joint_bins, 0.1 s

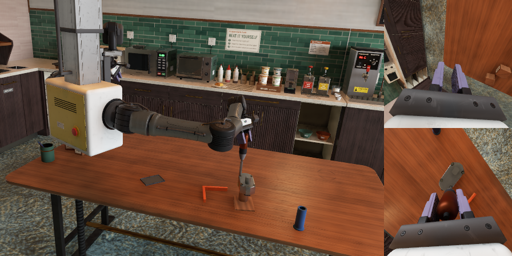R joints 80 69 -72 96 -113 110 119, 495 -530 325, -5 -39 -92, -99 15 0, 36. L joints 81 66 -52 113 68 -100 -38, 526 402 469, 55 15 -82, -79 -21 -57, 20. Torso joints 359. Base. Camera -808 -1176 867, 76 56 -33, 61 -79 6

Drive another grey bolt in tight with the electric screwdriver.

128 127 128 128 128 128 128 71 128 128 128 128 128 128 128 54 128 128 128 128
